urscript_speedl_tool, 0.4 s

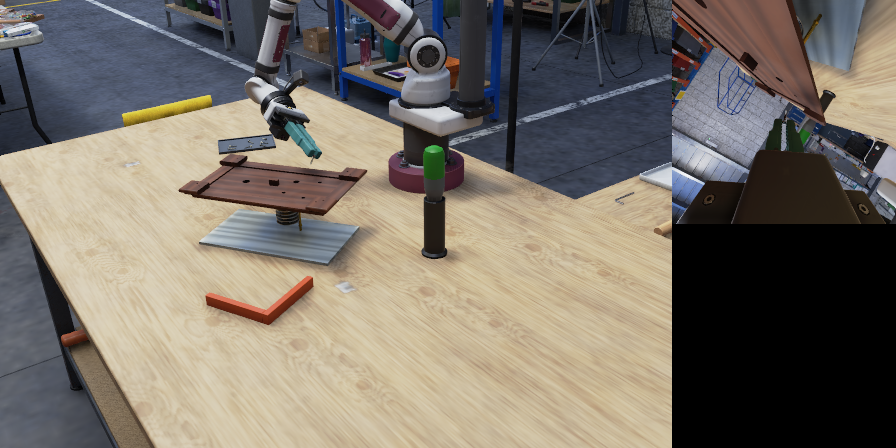R -75 503 1314, 45 30 -84, 71 46 54, 6. Camera 667, -3 45 89, 100 6 0

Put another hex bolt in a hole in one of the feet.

speedl(in_tool([-0.069, 0.078, 0.106, -0.31, -0.45, 0.87]), a=5)
rq_move(255)
